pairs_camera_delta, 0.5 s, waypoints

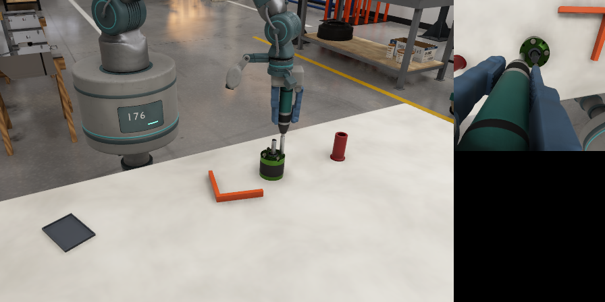R 144 -91 1066, 2 87 49, -100 -1 6, 35. Base. Camera 635, 1 -87 -50

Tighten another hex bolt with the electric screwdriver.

position x=-1 y=-13 z=-6 rotation rx=+0.5 ry=+0.1 rz=-0.2 grip=-10 | base forward=+0 left=+0 turn_left=+0.0
